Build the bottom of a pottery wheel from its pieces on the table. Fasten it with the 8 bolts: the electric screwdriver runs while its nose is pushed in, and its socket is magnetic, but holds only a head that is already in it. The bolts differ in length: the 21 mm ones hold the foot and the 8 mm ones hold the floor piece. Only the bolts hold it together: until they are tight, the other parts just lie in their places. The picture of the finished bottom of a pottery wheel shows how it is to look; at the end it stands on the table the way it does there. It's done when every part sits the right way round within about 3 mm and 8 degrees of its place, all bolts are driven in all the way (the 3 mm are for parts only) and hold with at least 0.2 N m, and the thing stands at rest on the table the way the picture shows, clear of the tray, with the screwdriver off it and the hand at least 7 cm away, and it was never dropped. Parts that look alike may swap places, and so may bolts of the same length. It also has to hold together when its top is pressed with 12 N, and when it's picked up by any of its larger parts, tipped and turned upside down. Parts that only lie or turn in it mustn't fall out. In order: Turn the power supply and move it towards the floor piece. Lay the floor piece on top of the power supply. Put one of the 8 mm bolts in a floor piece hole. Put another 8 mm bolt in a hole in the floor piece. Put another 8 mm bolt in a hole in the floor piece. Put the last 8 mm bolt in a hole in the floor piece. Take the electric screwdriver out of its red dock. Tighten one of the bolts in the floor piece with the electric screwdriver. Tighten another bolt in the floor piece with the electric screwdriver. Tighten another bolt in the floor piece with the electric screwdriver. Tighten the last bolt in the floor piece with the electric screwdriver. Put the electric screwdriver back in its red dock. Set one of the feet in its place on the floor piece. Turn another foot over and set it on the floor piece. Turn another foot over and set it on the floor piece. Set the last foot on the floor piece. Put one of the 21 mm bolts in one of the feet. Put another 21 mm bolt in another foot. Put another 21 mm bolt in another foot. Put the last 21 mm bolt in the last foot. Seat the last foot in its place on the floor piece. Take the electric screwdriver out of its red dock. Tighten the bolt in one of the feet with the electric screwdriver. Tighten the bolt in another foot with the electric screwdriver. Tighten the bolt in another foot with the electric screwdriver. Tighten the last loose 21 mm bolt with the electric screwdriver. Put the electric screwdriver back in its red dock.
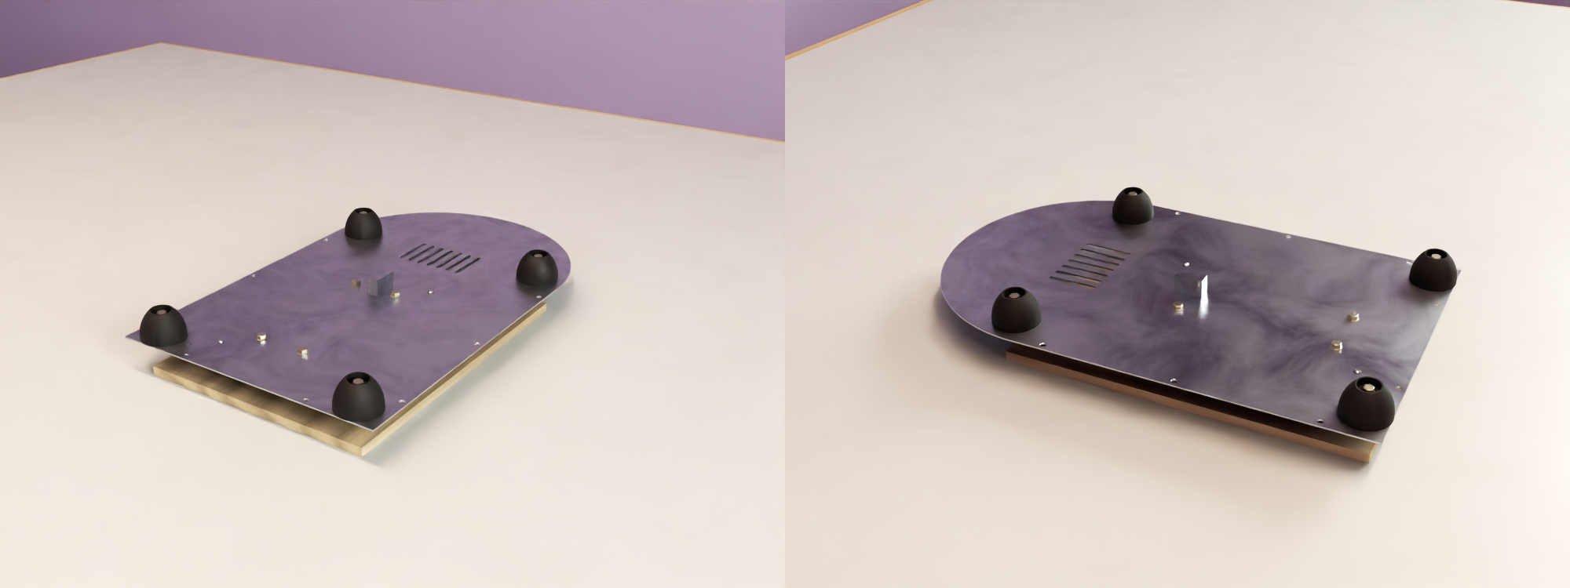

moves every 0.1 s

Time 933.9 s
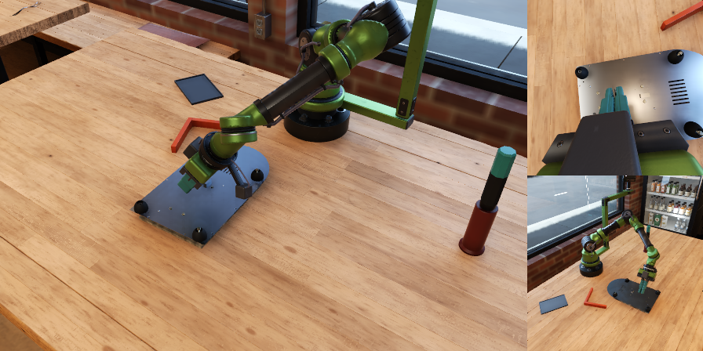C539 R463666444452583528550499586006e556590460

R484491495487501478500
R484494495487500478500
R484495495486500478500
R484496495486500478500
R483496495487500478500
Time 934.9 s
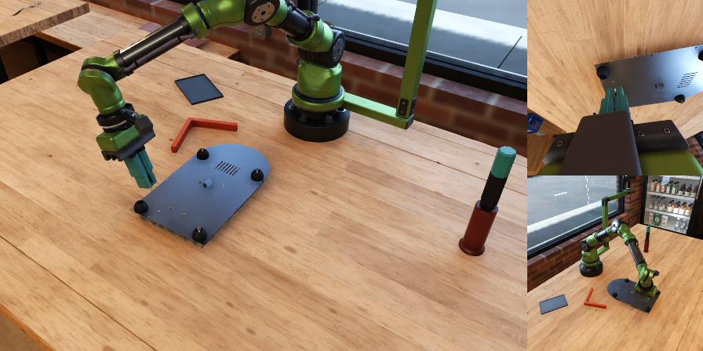C539 R445662438531593483550499586006e499583475

R484499496487501479500
R486502497489500482500
R489506498491500486500
R493510498494501490500
R497511499497501495500
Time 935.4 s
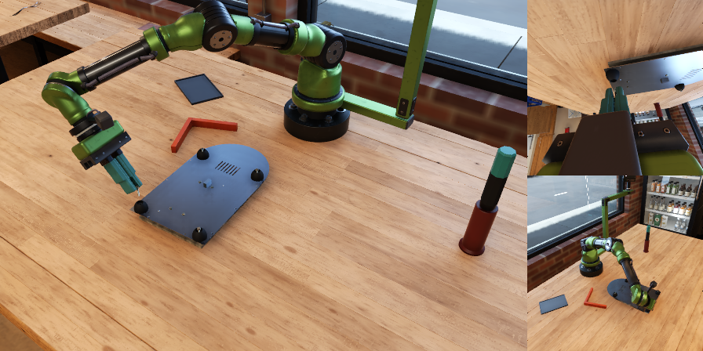C539 R440664437553579469551500586006e480599482

R499510499499500498500
R500507499
R500505500
R500504500
R500503500
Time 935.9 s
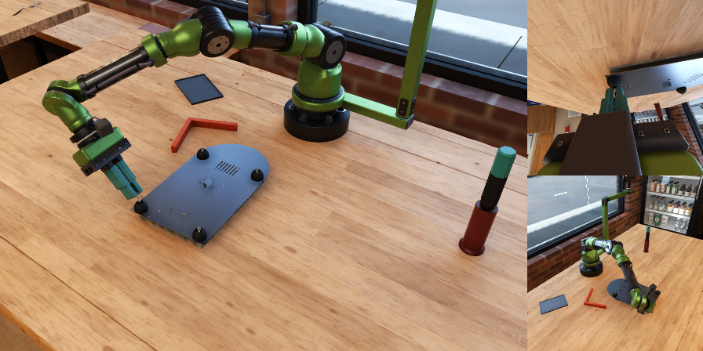C539 R439668437554578468551500586006e478601482

hold
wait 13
R500501500
R500502500
R500503500
R500503499
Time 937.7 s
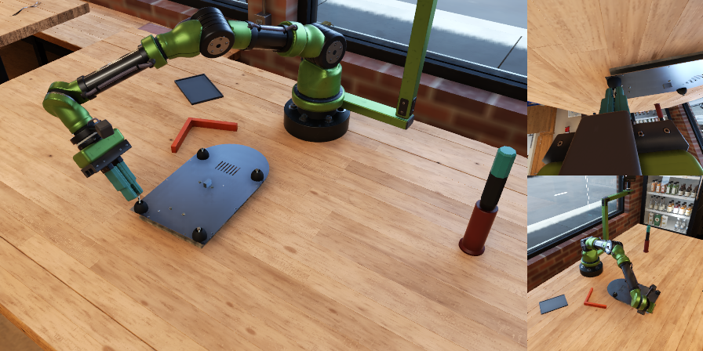C539 R439668437554578468551500586006e478602482

R500503499
R500503500
R500504500
R500504500
hold
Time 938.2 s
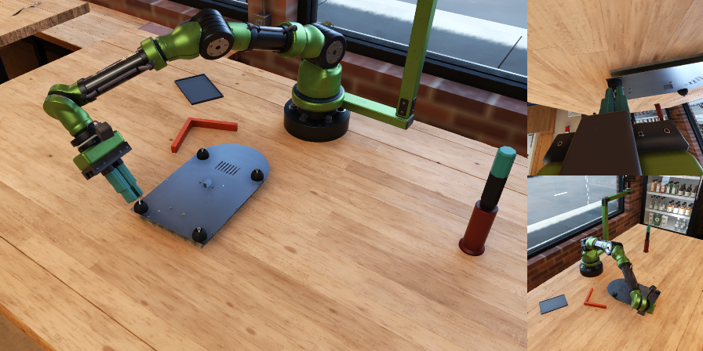C539 R439670437555577468551500586006e478603482

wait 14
R500503501
R500502501
R500501501
R500500501
hold
hold
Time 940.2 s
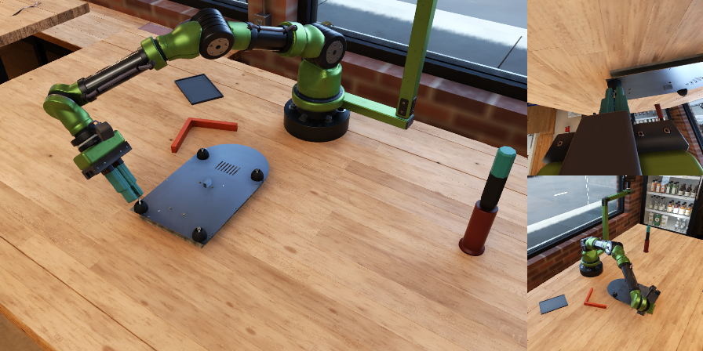C539 R439670437554578468551500586006e478602482

R500499500
hold
hold
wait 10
R500501500
R500502500
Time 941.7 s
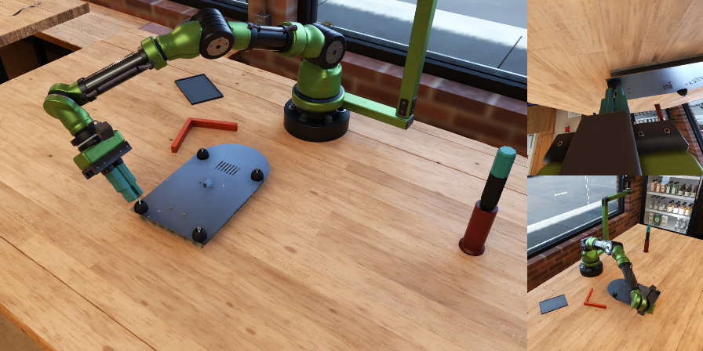C539 R439670437554578468551500586006e478602482

R500502500
R500502500
R500502500
R500502500
hold
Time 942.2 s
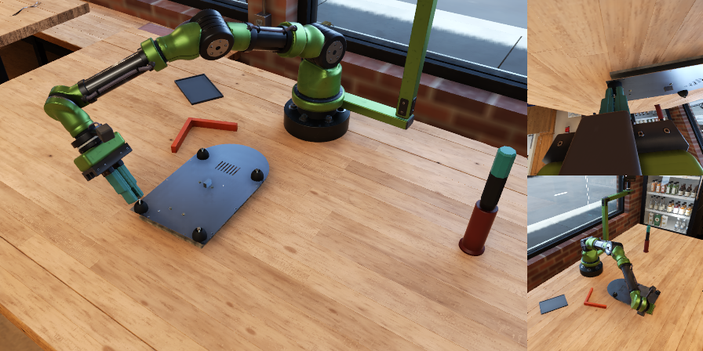C539 R439671437554578468551500586006e478603482

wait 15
R501501500
hold
hold
hold
R500500501500500500515
R500501501500500500504
R500500500
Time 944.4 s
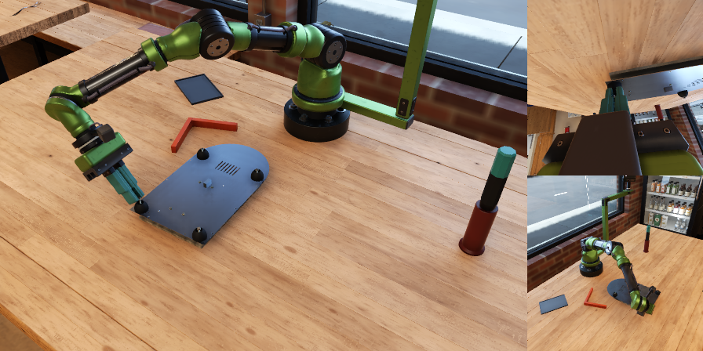C539 R440671437554578468551500586006e478602481

R500497500
R500493500500500500511
R500491500
R500491500
R500493500
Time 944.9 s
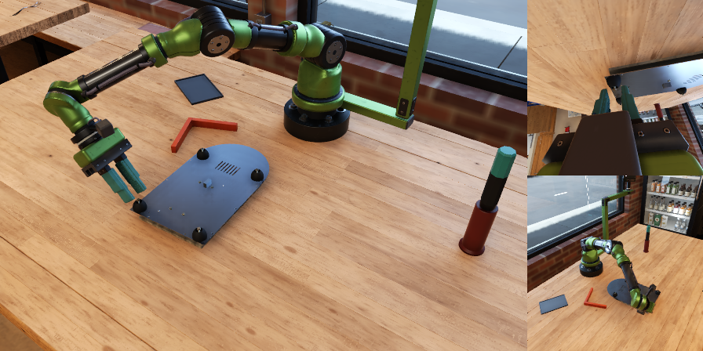C539 R440668437554578468551500586028e479601482

hold
hold
hold
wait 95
R500496500500499500500
R500488500501496502500
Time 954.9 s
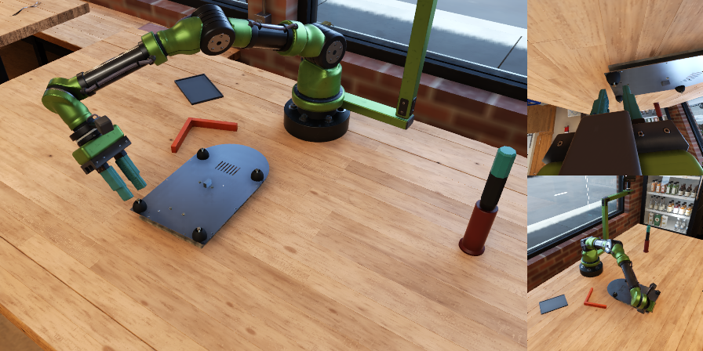C539 R440666437555578469550500587028e479601482

R500484500502491504518
R501488499503485507500
R501494499504480509500
R501497499503478510500
R501499499502478511500
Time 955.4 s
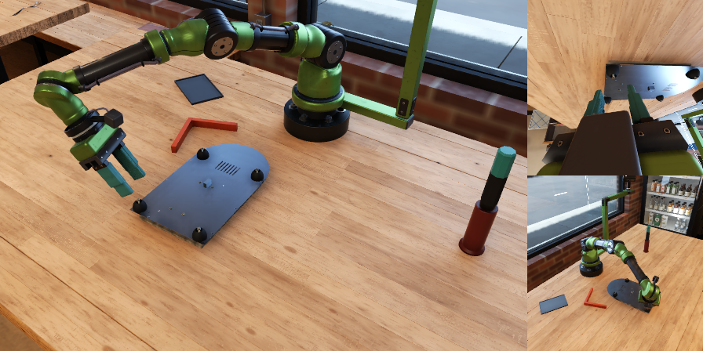C539 R440661437549587490520500598046e480602480

R501500499502477511500
R501501500501477511500
R501501499500478511500
R501501499499478512500
R500500500498478512500
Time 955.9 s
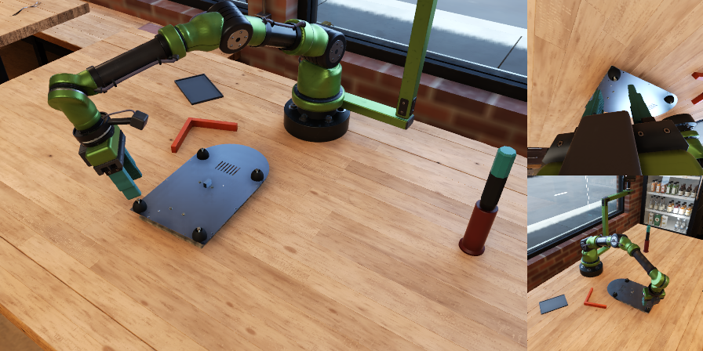C539 R440662436530595506479500598046e487596475

R501500500497478511500
R501501499496478510500e520480497
R501501499496478510500
R500500500495478510500
R501501500494478509500
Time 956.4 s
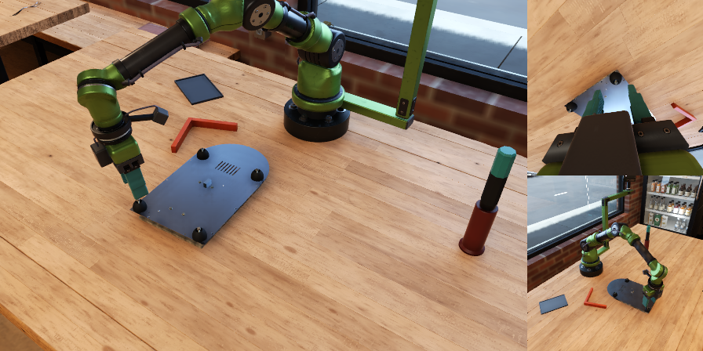C539 R441662436508599506442500581046e497585474

R501505499493479508500
R501510499495484506500
R500516500497491504500
R500516500499496502500
hold
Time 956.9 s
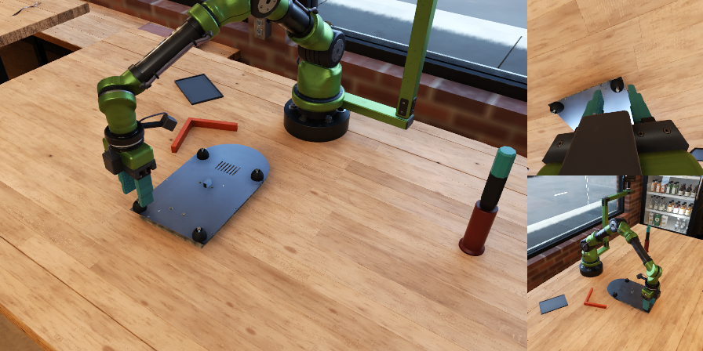C539 R441668436500600501426499567046e500580477

hold
R500500500
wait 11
R500501500
R500504500
R500507500
R500509500
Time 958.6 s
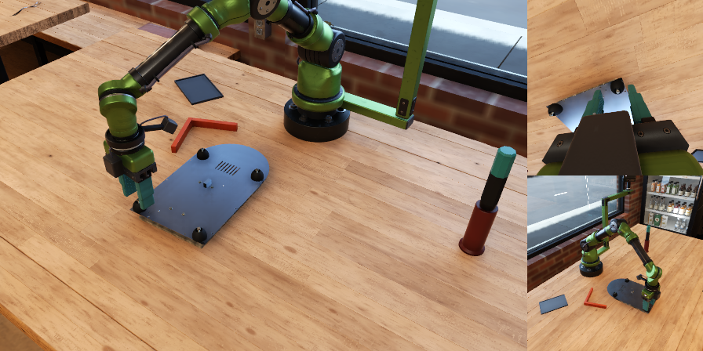C539 R441670436500600501426499568046e500581476

R500509500
R500509501
R500508500
hold
hold
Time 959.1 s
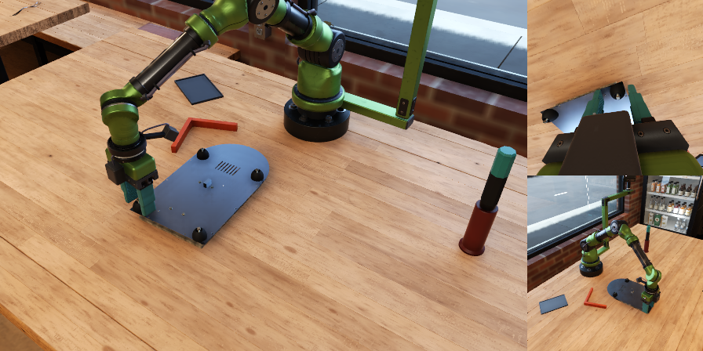C539 R441674436500600501426499568046e499582475

hold
hold
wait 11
R500502500
R500504500
R500505500
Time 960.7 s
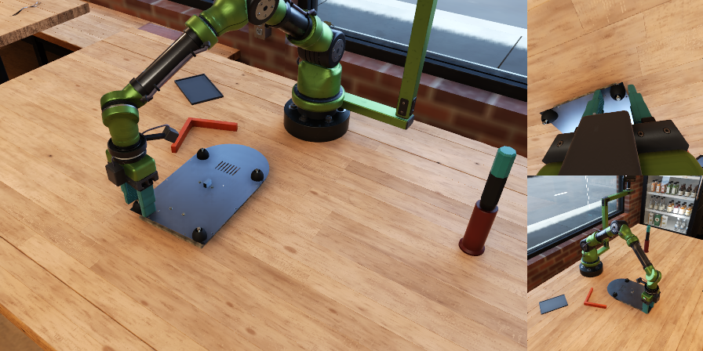C539 R441675436500600501426499568046e499583475

R500504500
R500503500
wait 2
R500500500500500500460
R500500500500500500460
R500500500500500500460
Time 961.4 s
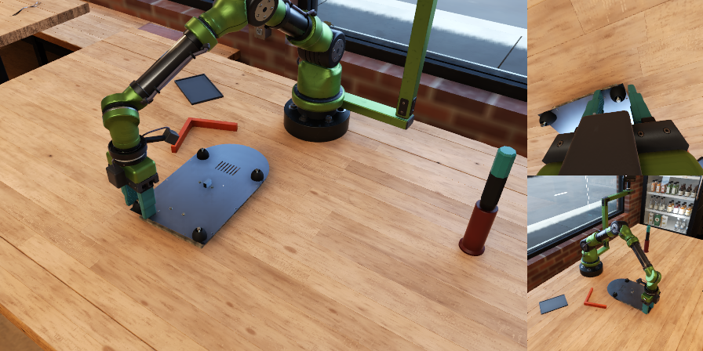C539 R441676436500600501426499568046e499583475

hold
R500500500500500500460
R500500500500500500471
hold
hold
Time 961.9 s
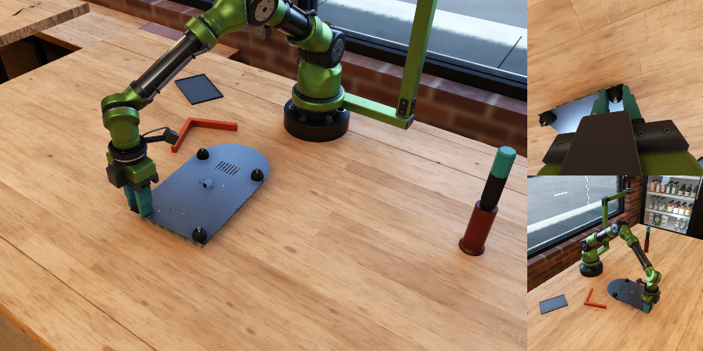C539 R441676436500600501426499568027e499583475

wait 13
R500501500
hold
hold
hold
hold
hold
hold
hold
hold
hold
R500501500499500500515
hold
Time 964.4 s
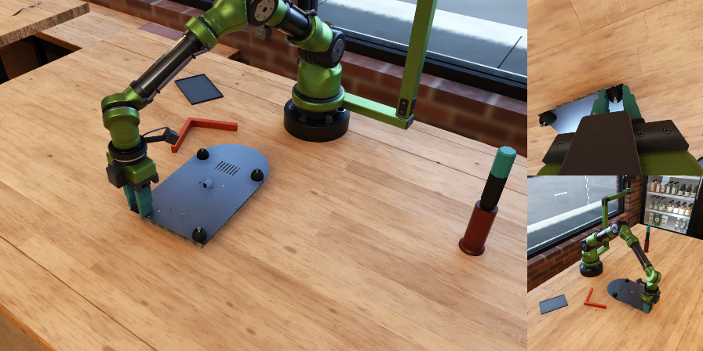C539 R441676436500600500426499568027e499583475

hold
hold
hold
hold
R500497500
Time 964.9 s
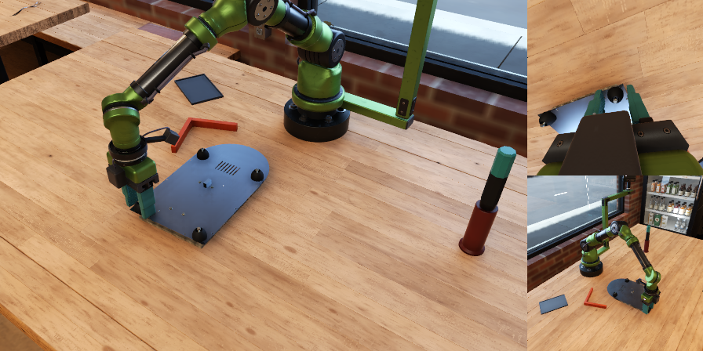C539 R441676436500600500426500568042e499583475

R500491500
R500485500
R500483500
R500486500
hold
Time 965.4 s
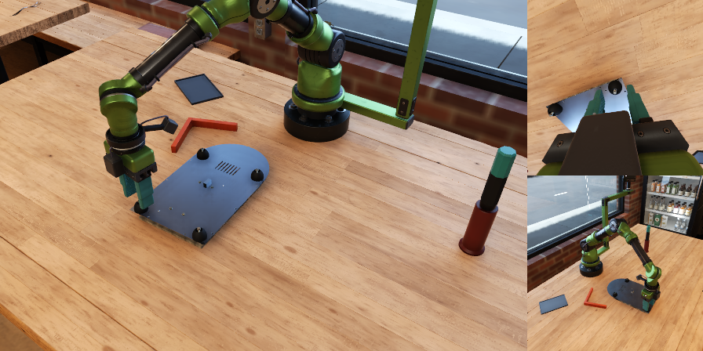C539 R441669436500600500426500568042e500580477

R500498500
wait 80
R502495499
R505485499500499500500
R514476499501498500516
R528473497501498500500
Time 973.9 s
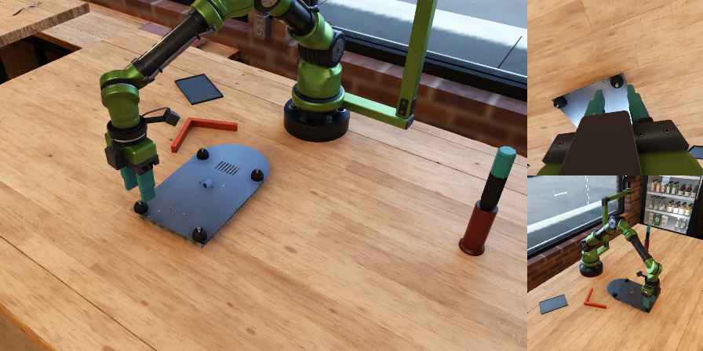C539 R444663436500600500425500567042e503577478

R540473495500497500500
R546475495500496500500
R547476495500496499500
R548477494500497499500
R549478494500497500500
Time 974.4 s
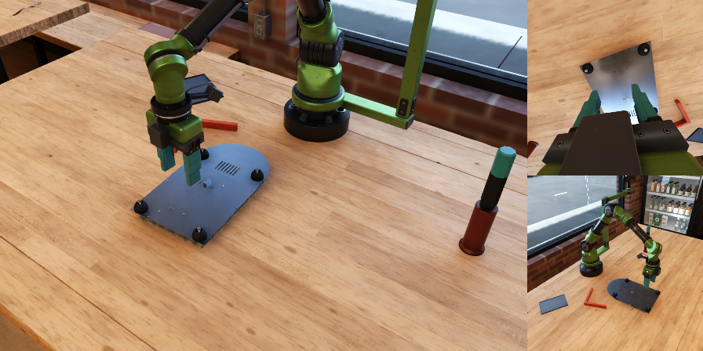C539 R467650433500600500422500562058e518564485

R549479494501496500500
R550480494501496499500
R551481494500496499500
R550481494500496499500
R550482495500496499500
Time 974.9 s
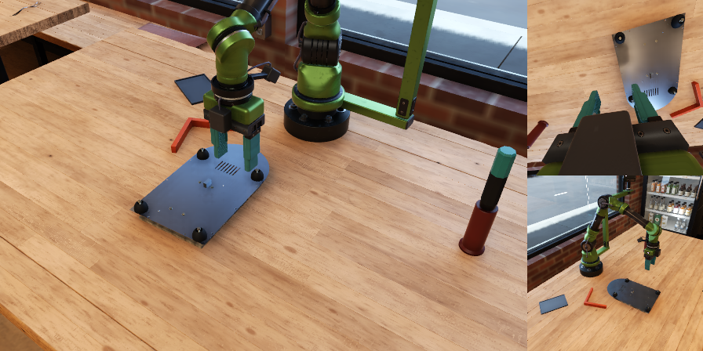C539 R494639430500600500417500556058e529557495

R550483495500496500500
R550483494500496500500
R551483493500496500500
R552484494500496499500
R553485495501496499500
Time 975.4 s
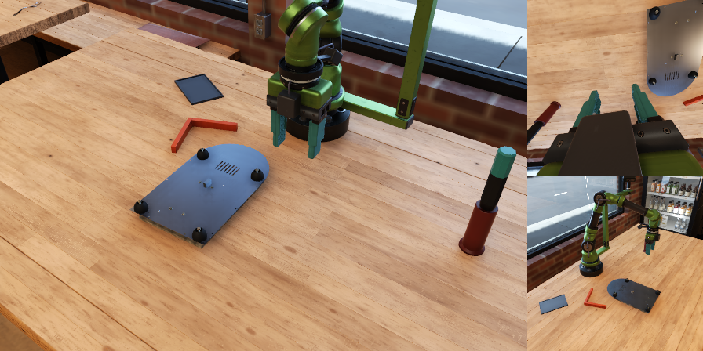C539 R521630426500600500413500550058e536555501

R552486495501496500500
R551486494500496500500
R551487494500496500500
R551488494500496500500
R552488494500496499500
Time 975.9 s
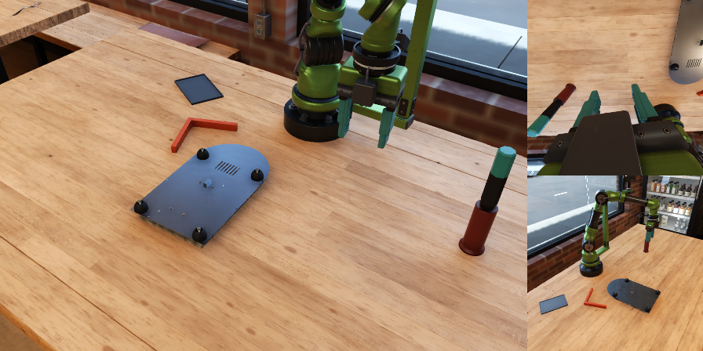C539 R548623423499600500410499543058e541555500

R552489493500496499500
R552490493500496500500
R552491494500496500500
R552491495500496499500e512509483
R552492494500496499500
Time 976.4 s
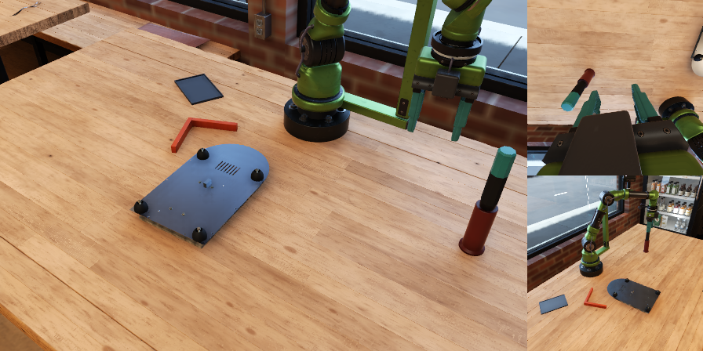C539 R576617420500600501407500537058e548559493

R552494493499496500500e512515475
R552497494499496500500
R548499494500497499500e515521474
R541505497500497499500e513520476
R524512497
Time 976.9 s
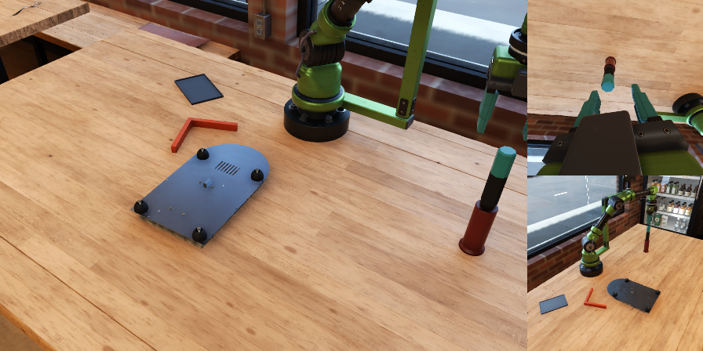C539 R602616417500600501405500531058e556568479

R511513498
R503508498
hold
hold
hold
hold
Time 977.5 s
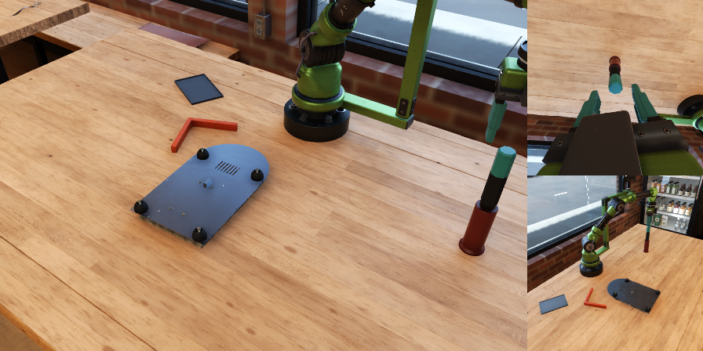C539 R605620417500600500405500530058e557570478

hold
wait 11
R500505500500500500488
R500514500
R500523500
R499531500
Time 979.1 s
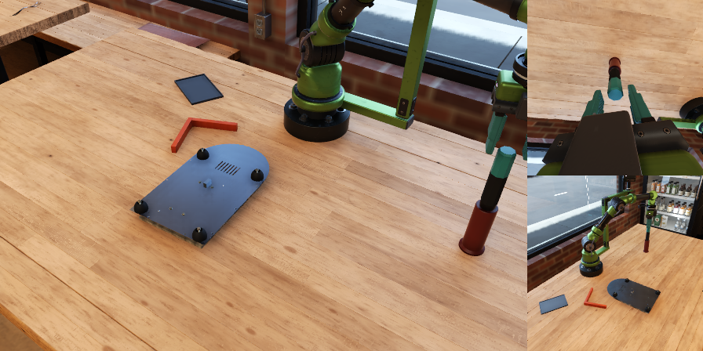C539 R605627417500600500405500530046e556570478

R499534500
R500534500e496504493
R500528499
R500520500
R500512500
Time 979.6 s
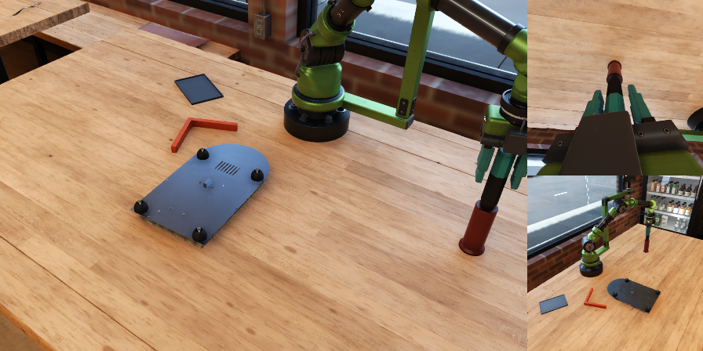C539 R604642417500600500405500530046e555571475

R500507500
R499504500
R499503499
R500502499
hold
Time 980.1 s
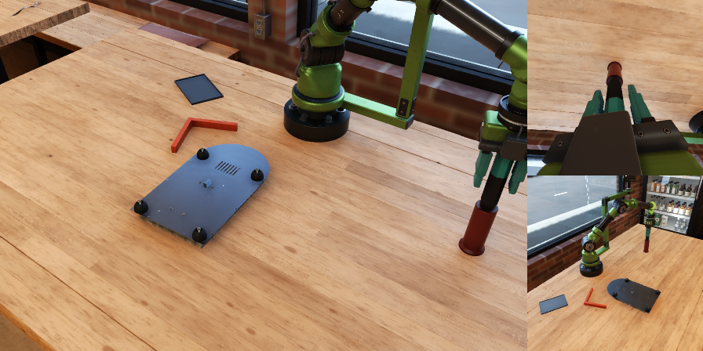C539 R604644416500600500405500530046e554572475

hold
R500500500500500501460
R500500500500500501460
R500500500500500500460
hold
hold
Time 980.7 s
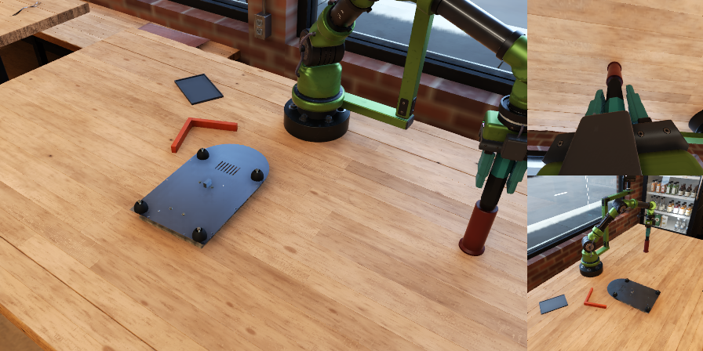C539 R604644416500600500405500530032e555572475

R500500500500500500468
hold
hold
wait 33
R499493501
R499482501
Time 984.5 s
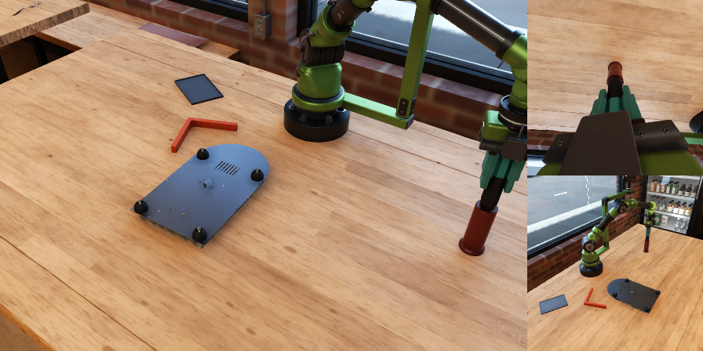C539 R604643416500600500405500530028e555571475

R500468501
R500456501
R500450501
R499449501
R487457504
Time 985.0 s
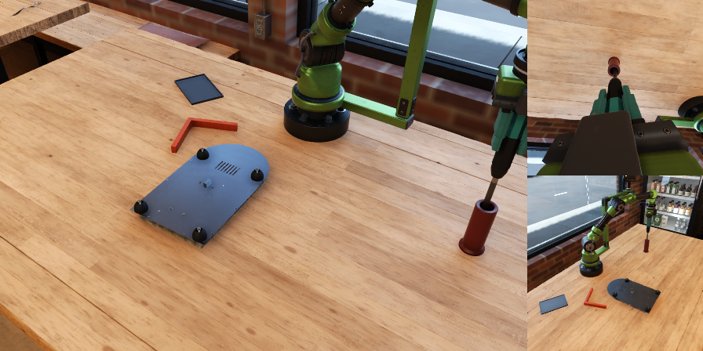C539 R604621417500600500405500530028e556569478

R470471511
R456483516
R453488518
R452492518
R451495518
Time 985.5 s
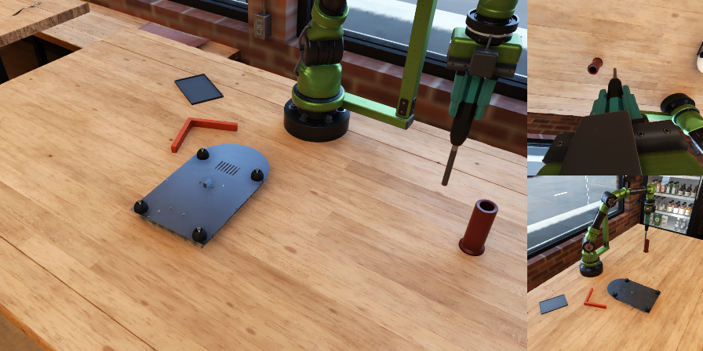C539 R583611425500600500405500530028e544558492

R450498518
R451499517
R451501517
R451502516
R451503516
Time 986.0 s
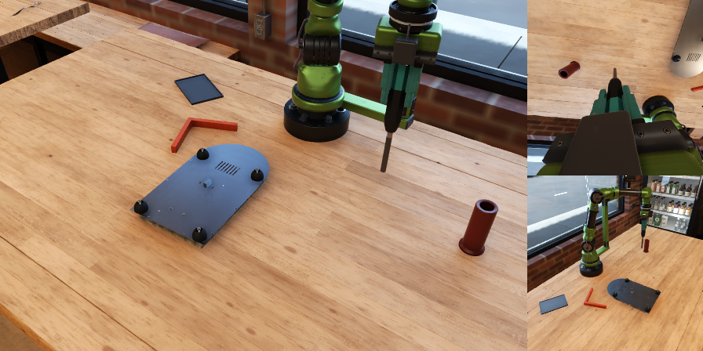C539 R557611434500600500405500530028e538552510

R451503516
R452503517
R452504517
R452505517
R451506518
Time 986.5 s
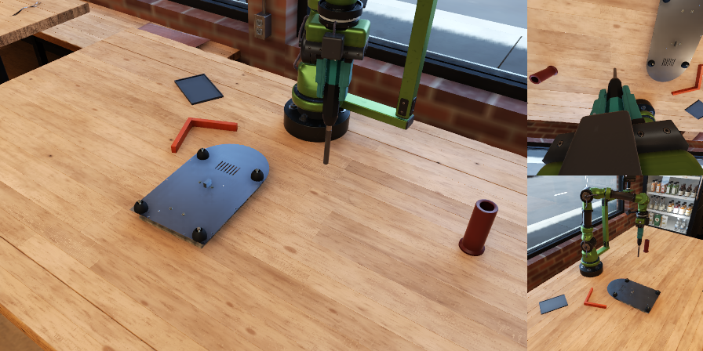C539 R531614443500600500405500530028e537551521

R452508518
R453511518
R455514519
R458517519
R465519517
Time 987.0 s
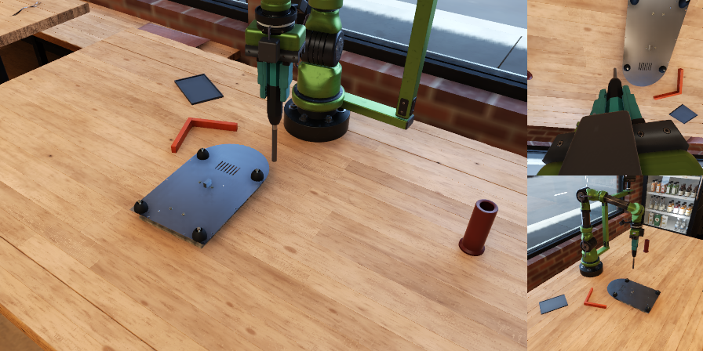C539 R509620452500600500405500530028e537551524

R473519513
R482518508
R491518504
R497513502
hold
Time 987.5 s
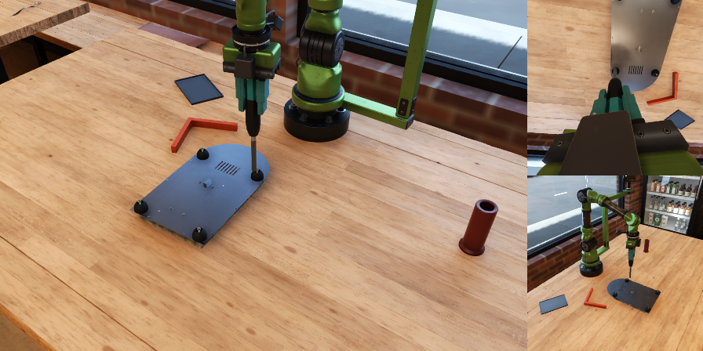C539 R498630457500600500405500530028e536551522

hold
hold
R500499500
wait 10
R501500503
R502500506
R502500508
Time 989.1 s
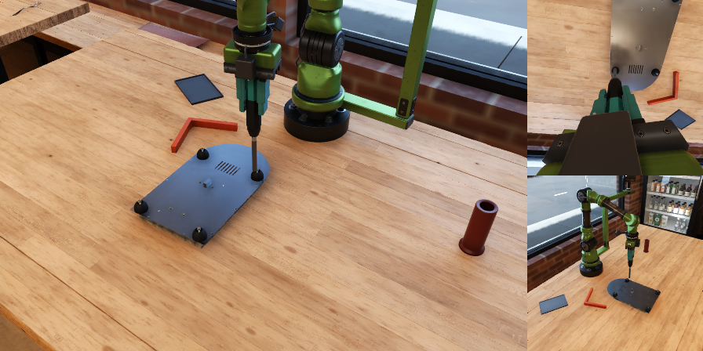C539 R499631458500600500405500530028e536551523

R503501509
R502501507
R502501505
R501501502
R500501500
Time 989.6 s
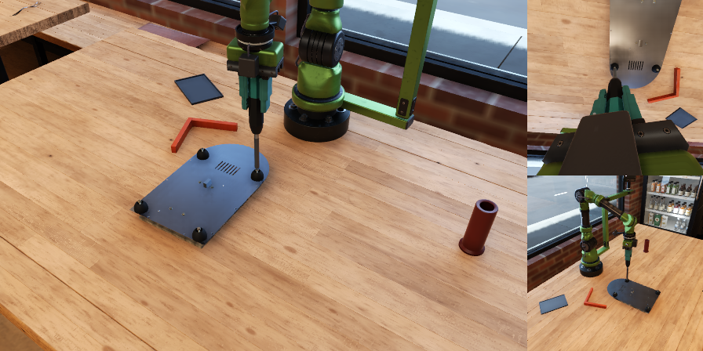C539 R500632461500600500405500531028e537551526

R500501500
hold
R500500500
R500501500
hold
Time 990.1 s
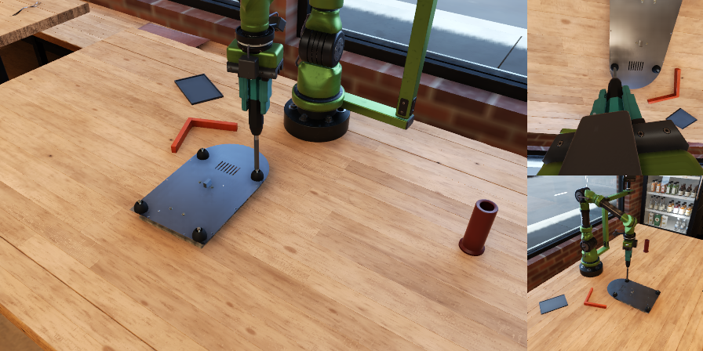C539 R500632461500600500405500530028e537551525

hold
R500500500
R500501500
hold
R500501500
hold
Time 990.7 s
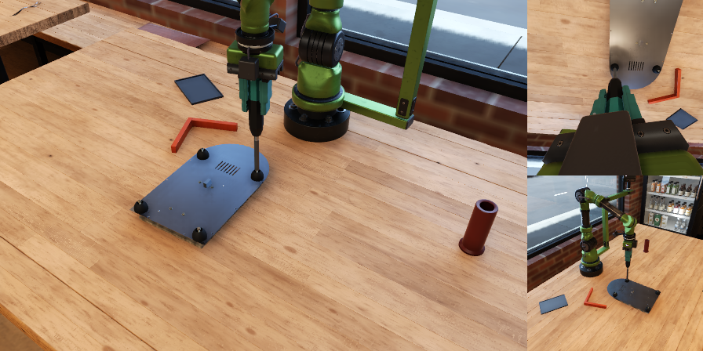C539 R500633461500600500405500530028e537551525

hold
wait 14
R499501499
hold
R500501499
R501501499
